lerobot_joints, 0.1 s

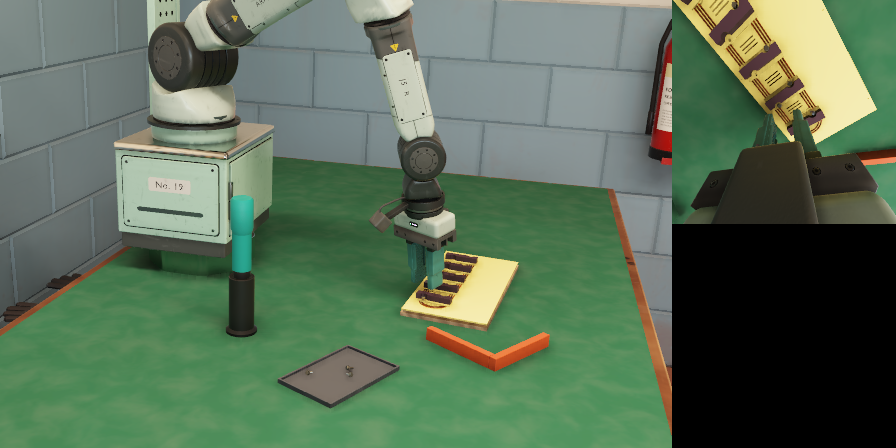R joints 26 55 19 115 -30 11 -42, 434 -74 45, 9 15 -98, 84 -54 -1, 26. Camera 577 -1385 552, -21 93 -31, 97 24 4
{"j1.pos": 26.0, "j2.pos": 54.7, "j3.pos": 18.8, "j4.pos": 114.5, "j5.pos": -30.4, "j6.pos": 11.1, "j7.pos": -42.4, "grip.pos": 28}

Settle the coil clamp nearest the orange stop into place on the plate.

{"j1.pos": 20.9, "j2.pos": 52.9, "j3.pos": 13.4, "j4.pos": 116.5, "j5.pos": -23.6, "j6.pos": 6.6, "j7.pos": -32.4, "grip.pos": 28}
